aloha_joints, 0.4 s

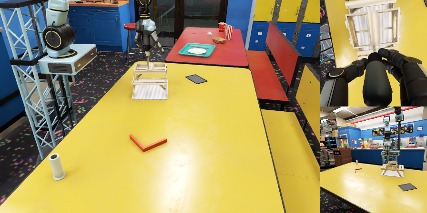R joints 2 11 16 125 -4 44 21, 541 105 302, 2 0 -100, 100 -8 2, 24, tips 0 -22 175, 30 18 177, 0 25 177, -30 105 172. Torso joints 511. Base. Camera 826 -1326 729, -12 86 -49, 99 14 -1
[0.035, 0.184, 0.275, 2.179, -0.077, 0.765, 0.366, 0.16, 0.000, -0.022, 0.175, 0.030, 0.018, 0.177, 0.000, 0.025, 0.177, -0.030, 0.105, 0.172, 0.511, 0.000, 0.000, 0.000]

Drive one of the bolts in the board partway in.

[0.034, 0.188, 0.275, 2.182, -0.079, 0.757, 0.368, 0.06, 0.000, 0.000, 0.166, 0.030, 0.000, 0.169, 0.000, 0.003, 0.169, -0.030, 0.108, 0.170, 0.511, 0.000, 0.000, 0.000]
